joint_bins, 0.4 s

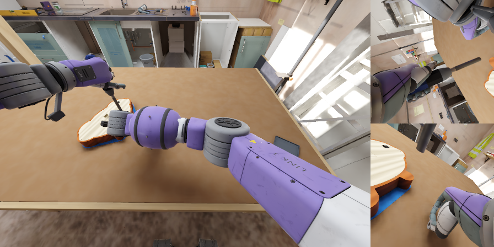R joints 92 -13 -88 66 25 -93 100, 519 164 777, 0 0 -100, 94 -34 0, 0, tips 18 40 106, 19 52 109, 6 45 63, -10 43 56. L joints 121 80 -95 125 24 -29 -9, 587 278 1037, 88 33 -34, -35 94 0, 0, tips 63 -97 79, 21 -37 82, 5 -33 71, -11 -31 64. Torso joints 377. Base. Head 0 50. Camera 180 0 1252, 64 0 -77, 0 -100 0

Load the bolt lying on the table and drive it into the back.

148 141 131 156 150 113 125 0 128 128 128 128 128 128 128 128 128 128 128 128 129 128 128 128 129 128 127 1 128 128 128 128 128 128 128 128 128 128 128 128 127 128 128 128 128 128
